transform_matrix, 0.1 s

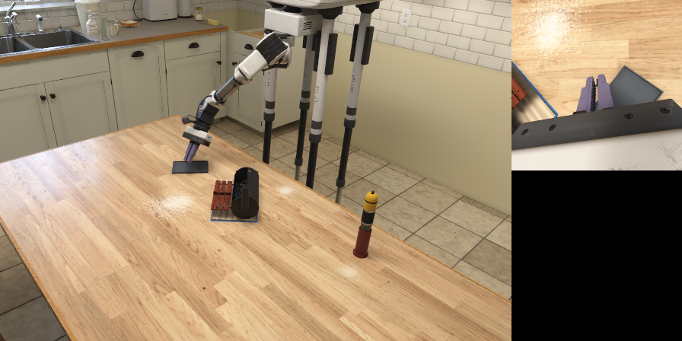R 742 27 75, 59 13 -79, 21 -98 -1, 6. Base. Camera 1571 1298 891, -60 -63 -50, -74 67 4
matrix: 0.777 0.208 0.595 0.742 0.159 -0.978 0.133 0.027 0.609 -0.009 -0.793 0.075; gripper: 0.006
base: 0.000 0.000 0.000

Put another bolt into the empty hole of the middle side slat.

matrix: 0.856 0.224 0.466 0.738 0.193 -0.975 0.114 0.065 0.479 -0.007 -0.878 0.081; gripper: 0.004
